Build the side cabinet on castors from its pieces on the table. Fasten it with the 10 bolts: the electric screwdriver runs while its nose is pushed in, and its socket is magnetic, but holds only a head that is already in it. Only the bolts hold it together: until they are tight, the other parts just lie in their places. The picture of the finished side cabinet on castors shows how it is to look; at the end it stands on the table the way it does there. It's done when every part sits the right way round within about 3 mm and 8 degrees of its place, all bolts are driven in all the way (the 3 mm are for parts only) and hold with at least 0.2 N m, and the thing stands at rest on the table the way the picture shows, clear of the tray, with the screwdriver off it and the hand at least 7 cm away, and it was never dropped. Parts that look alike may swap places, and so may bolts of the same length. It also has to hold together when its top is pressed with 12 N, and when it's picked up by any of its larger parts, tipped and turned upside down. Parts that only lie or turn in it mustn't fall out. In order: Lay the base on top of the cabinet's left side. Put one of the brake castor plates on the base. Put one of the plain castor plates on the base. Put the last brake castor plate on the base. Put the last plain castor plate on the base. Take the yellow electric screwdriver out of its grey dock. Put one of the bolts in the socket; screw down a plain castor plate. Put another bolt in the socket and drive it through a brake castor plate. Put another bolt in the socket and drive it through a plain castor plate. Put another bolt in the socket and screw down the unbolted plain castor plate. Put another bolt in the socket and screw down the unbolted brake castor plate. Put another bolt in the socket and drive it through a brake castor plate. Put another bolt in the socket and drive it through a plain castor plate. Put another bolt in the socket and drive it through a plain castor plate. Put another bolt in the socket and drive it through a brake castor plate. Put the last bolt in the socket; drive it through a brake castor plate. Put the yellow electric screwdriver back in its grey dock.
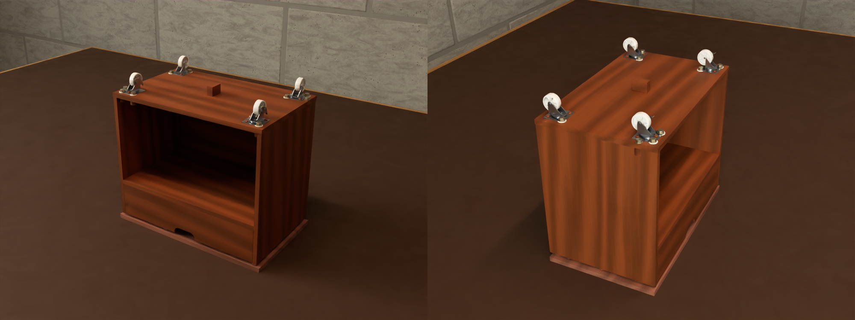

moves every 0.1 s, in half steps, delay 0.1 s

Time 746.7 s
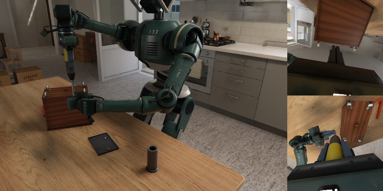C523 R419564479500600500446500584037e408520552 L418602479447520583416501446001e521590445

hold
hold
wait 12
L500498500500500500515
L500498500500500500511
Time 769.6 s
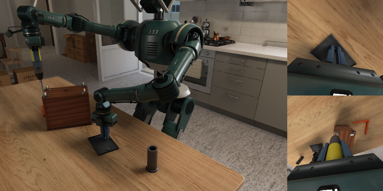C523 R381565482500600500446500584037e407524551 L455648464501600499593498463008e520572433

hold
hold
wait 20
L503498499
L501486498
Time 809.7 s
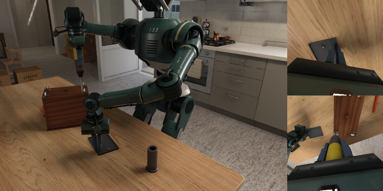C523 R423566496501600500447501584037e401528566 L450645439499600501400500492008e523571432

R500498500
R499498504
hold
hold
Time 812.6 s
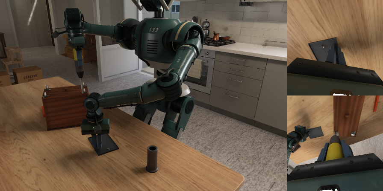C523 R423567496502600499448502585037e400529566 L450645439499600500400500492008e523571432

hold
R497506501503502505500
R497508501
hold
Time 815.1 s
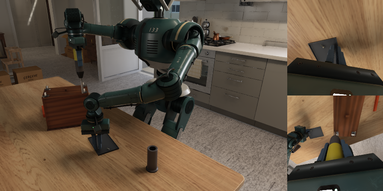C523 R423567496502600499448502586037e400529566 L450645439500600500400500492008e523571432

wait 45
L500502506
R500500500 L499504523
R500498500500498500500 L499504534
R500498500500494500500 L499504529
R500496500500492500500 L499506516
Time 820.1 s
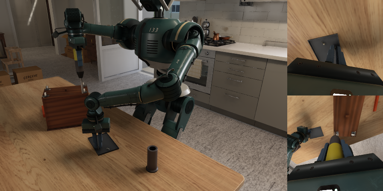C523 R423567496502600499448502585037e400529566 L450645443500600500400500492008e522571433

R500492500 L500510506
R500488500 L502510501
R500484500 L502510501
R500486500 L500510500
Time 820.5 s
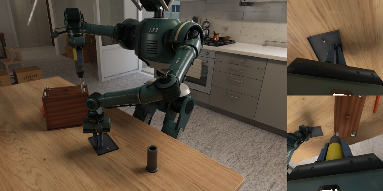C523 R423567496502600499445502584037e400529566 L450647445500600500400500492008e522572433

L498508499
L498506499
hold
hold
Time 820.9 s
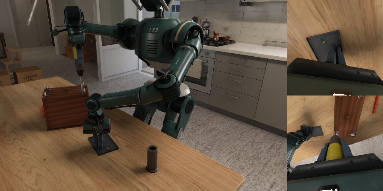C523 R423565496502600499445502583037e401528566 L450648445500600500400500492007e521573434

L500506500500500500493
hold
hold
hold
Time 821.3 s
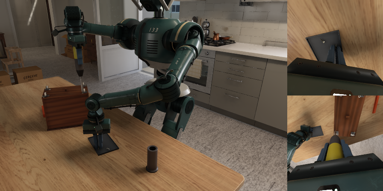C523 R423565496502600499445502584037e401528566 L450648445500600500400500492006e521573434

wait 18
L500500500
L500490500
L505488504
L511496510498498499500
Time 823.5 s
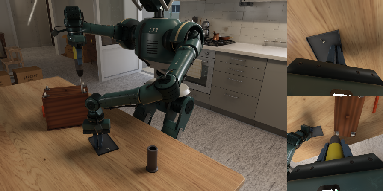C523 R423565496502600499445502584037e401528566 L450647445500600500400500492006e521572434

L511506510
L506512506
L503510503500500500515
L501504503500500500504
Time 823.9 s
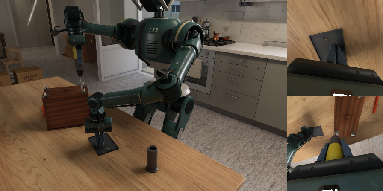C523 R423565496502600499445502584037e401528566 L452648447500600499400500491006e523573433

L501500503500500500503
L500492500
L503484492
R502496501 L505482478
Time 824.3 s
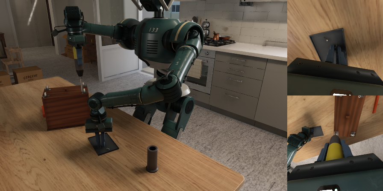C523 R423565496502600499445502584037e401528566 L452648447500600499400500491008e523573433

L505488472502498501500
L503496473
L501498484
hold
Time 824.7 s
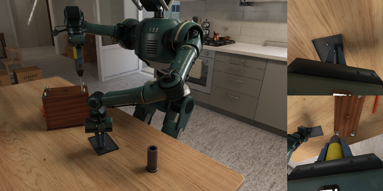C523 R423565496502600499445502584037e401528566 L453645442500600500401500490008e525571431

hold
hold
hold
hold
L500500500
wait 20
L499504504
L497508509
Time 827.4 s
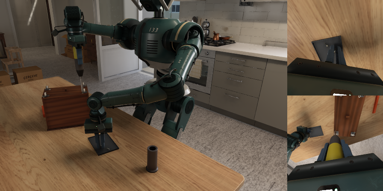C523 R423565496502600499445502584037e401528566 L453645441500600500401500490008e525571431

L497510509
L498512506
L499512502
L500510500
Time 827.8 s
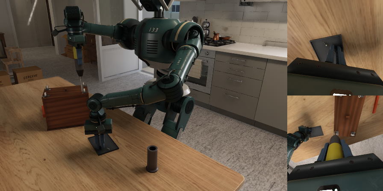C523 R423565496502600499445502584037e401528566 L452647443500600500401500490008e524572432

L498508499
hold
L500506500
L500506500500500500492
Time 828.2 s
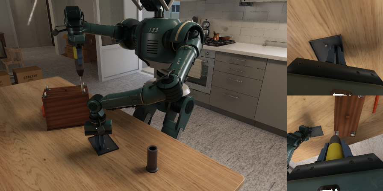C523 R423565496502600499445502584037e401528566 L452648443500600500401500490007e524572433

hold
hold
hold
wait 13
R501490498 L504498501
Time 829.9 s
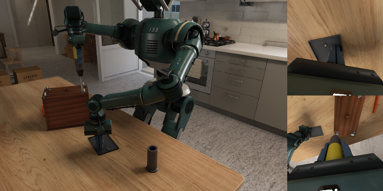C523 R423565496502600499445502584037e401528566 L452648443499600500401499490002e523572433

R501476498e506472502 L503484503504498501500
R498458487e511456493 L495462509516494509500
R494446466499500502500e520446473 L485444520532488519500
R489452444501502503500e527450452 L471434530545482523500
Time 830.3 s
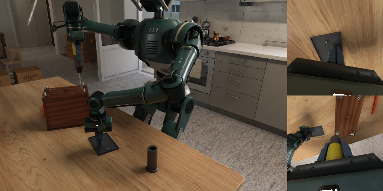C523 R423559494502600499445502584037e402523565 L451643445494600508401495486002e526572431

R484472423501502503500 L457430540554480527500
R485498432 L446426547558480528500
R492520461499500502500 L445424551561482527500
R497526489 L444422555561484525500
